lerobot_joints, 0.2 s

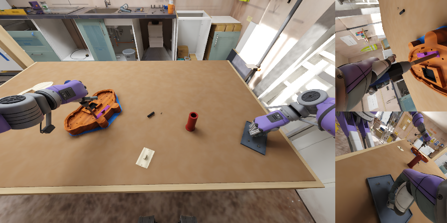R joints 78 69 -63 71 118 -80 -105, 435 -406 771, 0 0 -100, -10 100 0, 0, tips 17 39 107, 19 52 108, 6 44 68, -10 41 60. L joints 123 86 -114 118 -7 -28 19, 569 386 934, 76 53 -38, -56 83 3, 0, tips 65 -96 78, 21 -36 81, 4 -33 73, -11 -27 53. Torso joints 372. Base. Head 0 50. Camera 181 0 1247, 64 0 -77, 0 -100 0
{"right_j1.pos": 78.4, "right_j2.pos": 69.3, "right_j3.pos": -62.8, "right_j4.pos": 70.7, "right_j5.pos": 118.0, "right_j6.pos": -80.4, "right_j7.pos": -105.1, "right_grip.pos": 0, "right_thumb_x.pos": 17.5, "right_thumb_y.pos": 39.3, "right_thumb_z.pos": 106.6, "right_index_x.pos": 19.0, "right_index_y.pos": 51.7, "right_index_z.pos": 108.4, "right_middle_x.pos": 6.3, "right_middle_y.pos": 44.2, "right_middle_z.pos": 67.6, "right_ring_x.pos": -9.8, "right_ring_y.pos": 41.4, "right_ring_z.pos": 60.0, "left_j1.pos": 122.5, "left_j2.pos": 85.6, "left_j3.pos": -113.7, "left_j4.pos": 118.1, "left_j5.pos": -6.9, "left_j6.pos": -27.9, "left_j7.pos": 18.7, "left_grip.pos": 0, "left_thumb_x.pos": 64.9, "left_thumb_y.pos": -96.2, "left_thumb_z.pos": 78.3, "left_index_x.pos": 21.2, "left_index_y.pos": -36.0, "left_index_z.pos": 80.9, "left_middle_x.pos": 4.5, "left_middle_y.pos": -33.3, "left_middle_z.pos": 72.9, "left_ring_x.pos": -11.1, "left_ring_y.pos": -26.7, "left_ring_z.pos": 53.0, "t1.pos": 372.2, "forward.pos": 0.0, "left.pos": 0.0, "turn_left.pos": 0.0, "pan.pos": 0.0, "tilt.pos": 49.9}

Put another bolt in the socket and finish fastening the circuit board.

{"right_j1.pos": 79.2, "right_j2.pos": 70.1, "right_j3.pos": -62.2, "right_j4.pos": 73.1, "right_j5.pos": 117.8, "right_j6.pos": -80.9, "right_j7.pos": -102.8, "right_grip.pos": 0, "right_thumb_x.pos": 19.4, "right_thumb_y.pos": 54.3, "right_thumb_z.pos": 97.4, "right_index_x.pos": 22.0, "right_index_y.pos": 36.7, "right_index_z.pos": 97.4, "right_middle_x.pos": 6.3, "right_middle_y.pos": 44.2, "right_middle_z.pos": 64.6, "right_ring_x.pos": -9.8, "right_ring_y.pos": 42.4, "right_ring_z.pos": 58.0, "left_j1.pos": 121.8, "left_j2.pos": 85.5, "left_j3.pos": -113.6, "left_j4.pos": 117.9, "left_j5.pos": -7.9, "left_j6.pos": -27.8, "left_j7.pos": 19.8, "left_grip.pos": 0, "left_thumb_x.pos": 64.2, "left_thumb_y.pos": -96.1, "left_thumb_z.pos": 80.1, "left_index_x.pos": 21.8, "left_index_y.pos": -36.5, "left_index_z.pos": 74.0, "left_middle_x.pos": 5.1, "left_middle_y.pos": -35.4, "left_middle_z.pos": 67.4, "left_ring_x.pos": -11.3, "left_ring_y.pos": -31.1, "left_ring_z.pos": 49.9, "t1.pos": 372.2, "forward.pos": 0.0, "left.pos": 0.0, "turn_left.pos": 0.0, "pan.pos": 0.0, "tilt.pos": 49.9}
